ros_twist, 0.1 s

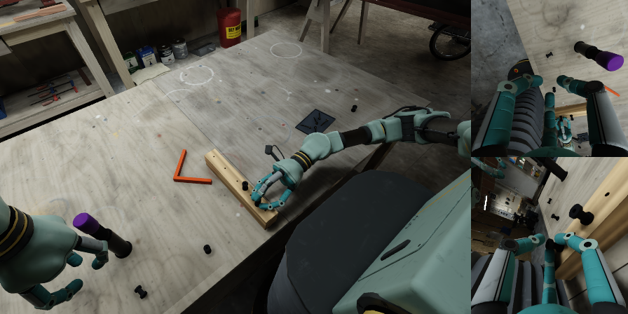R 367 28 82, -1 98 -22, 0 -22 -98, 19, tips 0 -17 146, 16 9 146, -16 9 147. L 388 408 259, 0 0 -100, 96 28 0, 27, tips 0 22 146, 19 -10 146, -19 -10 146. Base. Camera 151 245 661, 51 -35 -78, -61 -79 -5

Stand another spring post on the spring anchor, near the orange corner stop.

right_twist: {linear: {x: 0.000, y: 0.000, z: 0.000}, angular: {x: 0.00, y: 0.00, z: 0.00}}
right_gripper: {position: 0.022}
right_thumb: {thumb_x: 0.000, thumb_y: 0.000, thumb_z: 0.000}
right_index: {index_x: 0.000, index_y: 0.000, index_z: 0.000}
right_middle: {middle_x: 0.000, middle_y: 0.000, middle_z: 0.000}
left_twist: {linear: {x: 0.000, y: 0.000, z: 0.000}, angular: {x: 0.00, y: 0.00, z: 0.00}}
left_gripper: {position: 0.028}
left_thumb: {thumb_x: 0.000, thumb_y: 0.000, thumb_z: 0.000}
left_index: {index_x: 0.000, index_y: 0.000, index_z: 0.000}
left_middle: {middle_x: 0.000, middle_y: 0.000, middle_z: 0.000}
cmd_vel: {linear: {x: 0.000, y: 0.000}, angular: {z: 0.00}}
